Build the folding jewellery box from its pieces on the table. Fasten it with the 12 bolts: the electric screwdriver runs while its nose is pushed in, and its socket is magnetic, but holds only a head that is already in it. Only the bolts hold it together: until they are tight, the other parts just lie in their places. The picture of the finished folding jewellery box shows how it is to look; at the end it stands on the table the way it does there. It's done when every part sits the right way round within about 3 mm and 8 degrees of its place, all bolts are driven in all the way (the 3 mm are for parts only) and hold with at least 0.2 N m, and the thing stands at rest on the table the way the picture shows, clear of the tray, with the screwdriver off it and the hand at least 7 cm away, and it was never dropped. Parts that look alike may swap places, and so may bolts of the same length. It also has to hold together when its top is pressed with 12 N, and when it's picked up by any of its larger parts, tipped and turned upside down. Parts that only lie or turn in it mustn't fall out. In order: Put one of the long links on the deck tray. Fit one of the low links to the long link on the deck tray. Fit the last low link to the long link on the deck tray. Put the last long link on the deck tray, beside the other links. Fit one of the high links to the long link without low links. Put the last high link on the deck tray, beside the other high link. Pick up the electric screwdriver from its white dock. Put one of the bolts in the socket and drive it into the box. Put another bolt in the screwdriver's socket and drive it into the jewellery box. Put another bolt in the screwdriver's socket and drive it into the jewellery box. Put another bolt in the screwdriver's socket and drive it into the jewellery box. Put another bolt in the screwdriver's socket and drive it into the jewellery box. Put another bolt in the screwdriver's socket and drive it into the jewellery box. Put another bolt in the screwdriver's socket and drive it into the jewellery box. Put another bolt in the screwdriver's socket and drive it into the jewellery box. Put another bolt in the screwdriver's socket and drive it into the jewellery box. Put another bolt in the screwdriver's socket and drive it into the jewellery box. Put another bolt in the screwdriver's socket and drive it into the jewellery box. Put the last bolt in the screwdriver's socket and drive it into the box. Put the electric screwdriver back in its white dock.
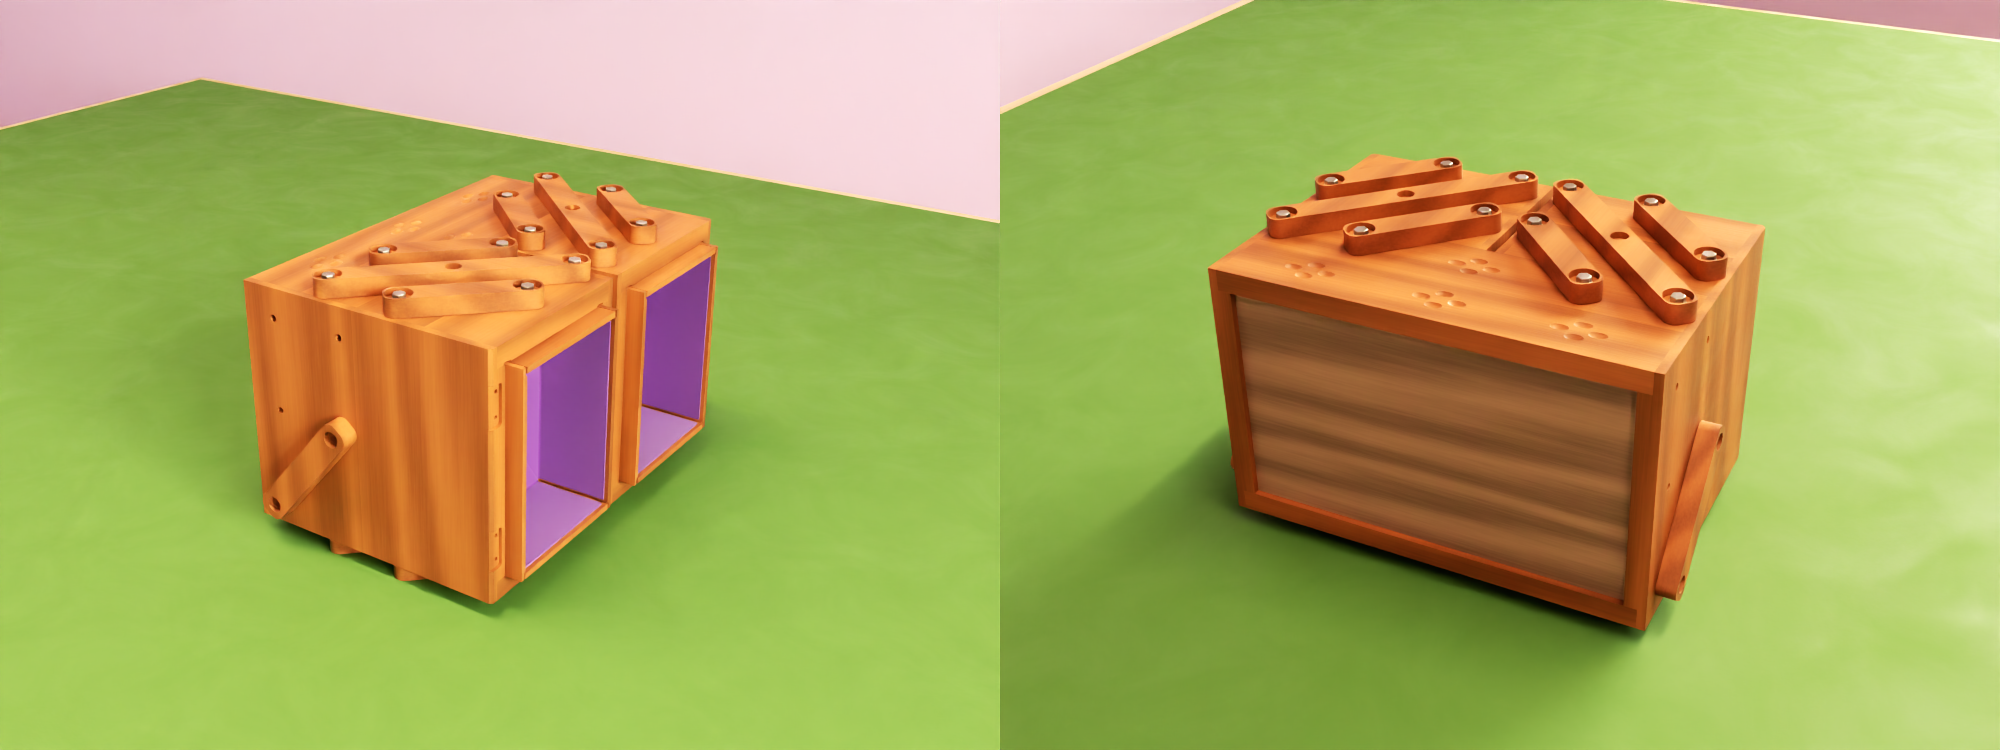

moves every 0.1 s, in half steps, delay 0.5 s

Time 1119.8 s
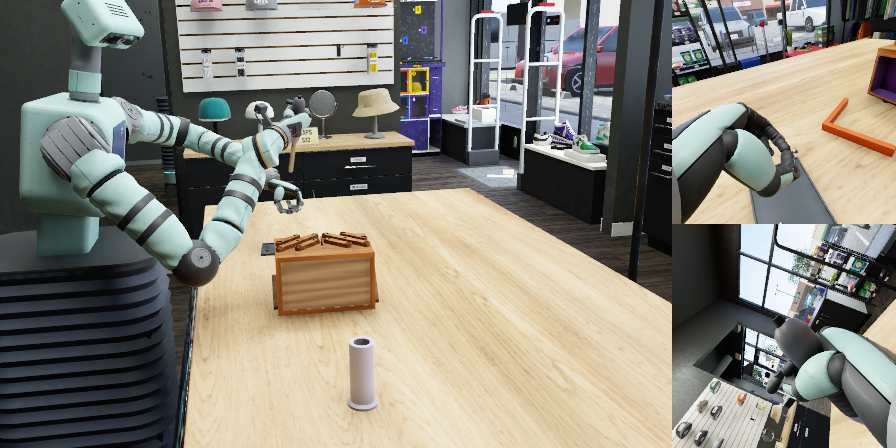C516 R475534637481452585596507526000t511547597i517526596m505535564e430599545 L468610672507577436400506496000t515466590i516455592m505463559e381562739

L495482482484494498500
L496484484484494498500
L498484484481494497500
L498484484481494497500
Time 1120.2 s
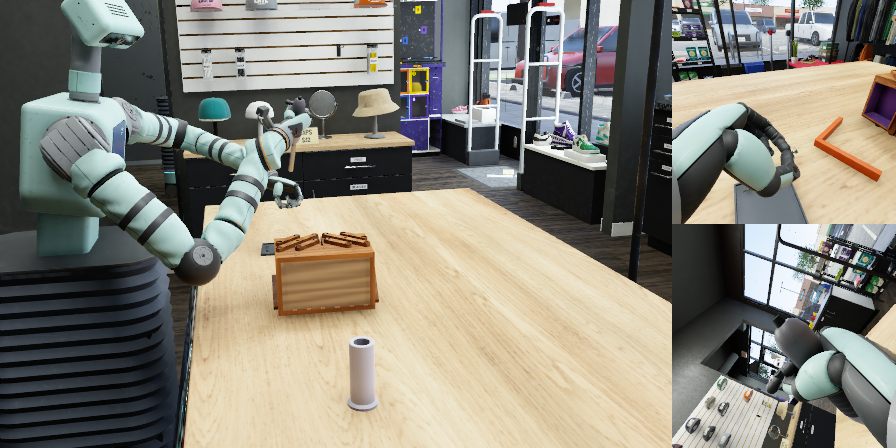C516 R474534638479451585596506527000t511547597i517526596m505535564e430599546 L468605669511568427401507491000t515466590i516455592m505463559e379564739

L498486484484494498500
L498486484484494498500
L496484484483496496500
L496486484483496496500
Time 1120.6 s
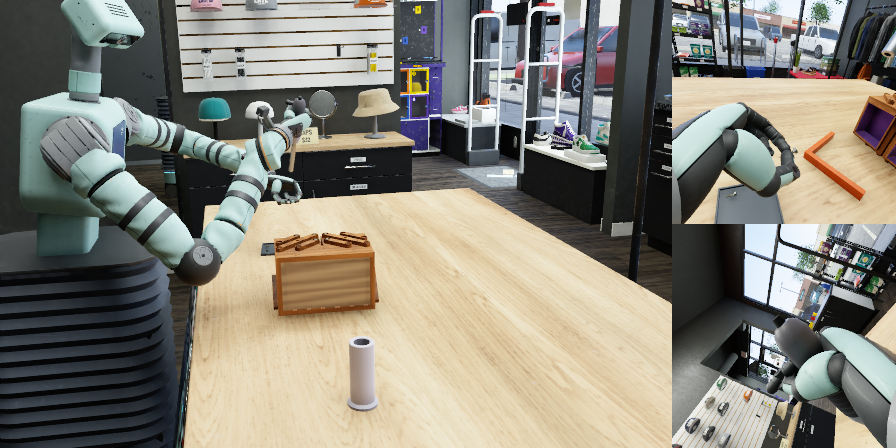C516 R475534638479451585596506527000t511547597i517526596m505535564e430599546 L468601666515557420401507486000t515466590i516455592m505463559e377568739

L498488484483494496500
L498486484482494499500
L498486484482494499500
L498488484483494496500
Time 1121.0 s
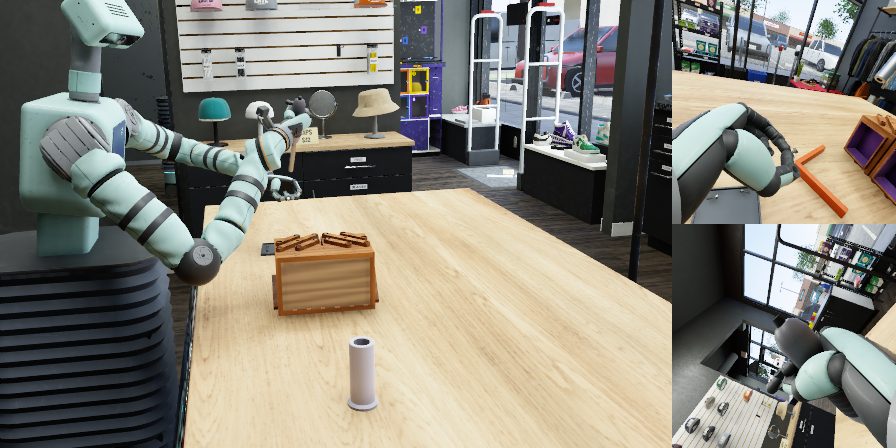C516 R475534638480451585596506527000t511547597i517526596m505535564e430599546 L468599663519548414402506481000t515466590i516456592m505463559e375573737

L498490484483494496500
L500490484484494498500
L499490482483494496500
L497494480483494496500
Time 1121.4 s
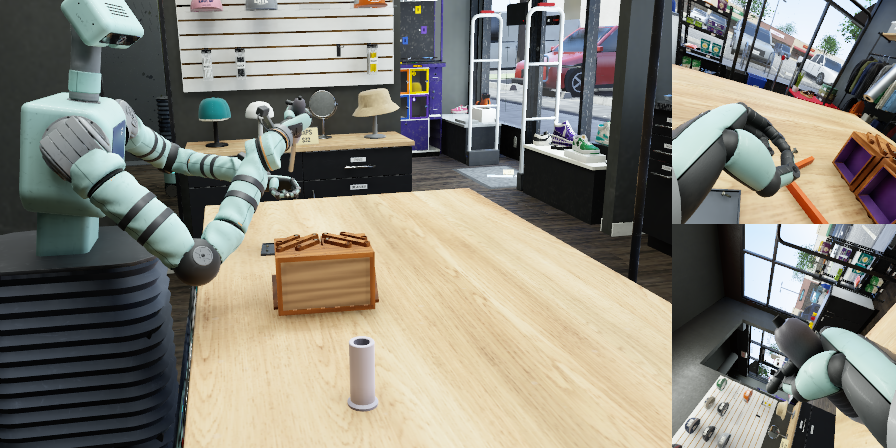C516 R475534638480451585596506527000t511547597i517526596m505535564e430599546 L468596660524534409403504476000t515466590i516456592m505463559e372583733

L497494482484494498500
L497496482486496498500
L498498484488496498500
hold
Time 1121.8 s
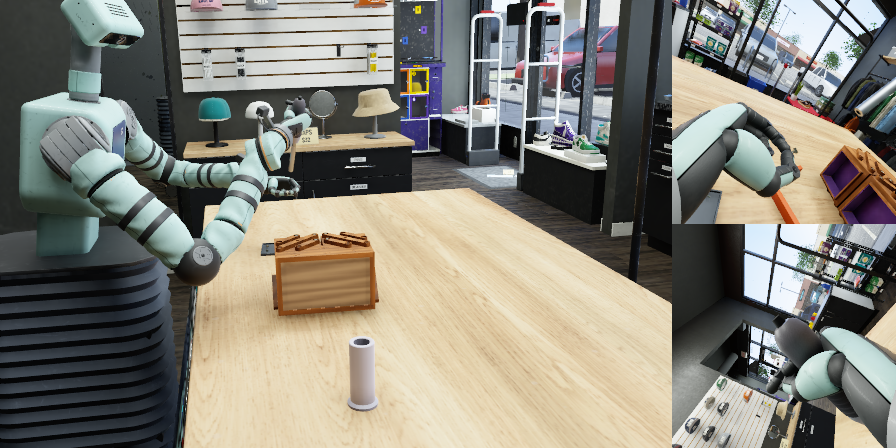C516 R475534638480451585596506527000t511547597i517526596m505535564e430599546 L468594657528522407404503472000t515466590i516456592m505463559e370592727

hold
hold
hold
hold
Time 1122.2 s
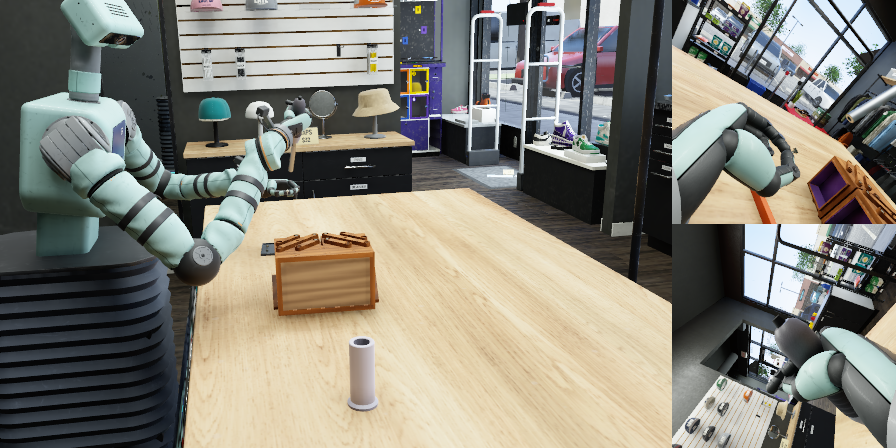C516 R475534638480451585596506527000t511547597i517526596m505535564e430599546 L468593653532510406405501468000t515466590i516456592m505463559e367600721

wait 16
Li500502499
hold
hold
hold
Li500501499
hold
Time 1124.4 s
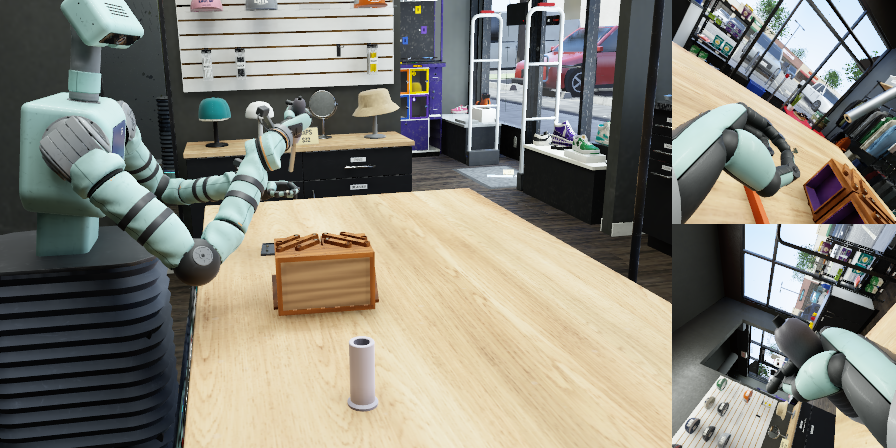C516 R475534638480451585596506527000t511547597i517526596m505535564e430599546 L468593653533508406406501467000t515466590i516456592m505463559e367601720

hold
hold
hold
hold
